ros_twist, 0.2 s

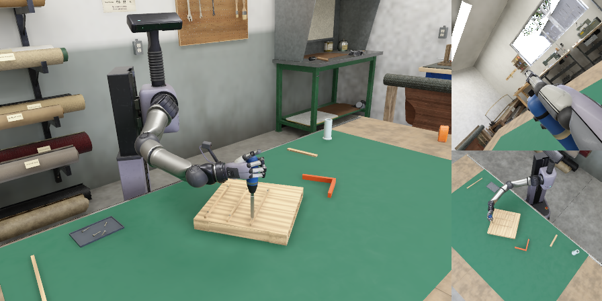R 368 -688 243, 89 43 15, 42 -90 7, 0, tips 56 80 66, 19 51 80, 4 46 78, -11 44 75. Base. Camera 144 -1642 654, 11 92 -37, 99 -14 -4

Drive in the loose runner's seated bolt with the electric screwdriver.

twist: {linear: {x: -0.011, y: 0.007, z: 0.000}, angular: {x: 0.00, y: 0.00, z: 0.00}}
gripper: {position: 0.000}
thumb: {thumb_x: 0.000, thumb_y: 0.000, thumb_z: 0.000}
index: {index_x: 0.000, index_y: 0.000, index_z: 0.000}
middle: {middle_x: 0.000, middle_y: 0.000, middle_z: 0.000}
ring: {ring_x: 0.000, ring_y: 0.000, ring_z: 0.000}
cmd_vel: {linear: {x: 0.000, y: 0.000}, angular: {z: 0.00}}
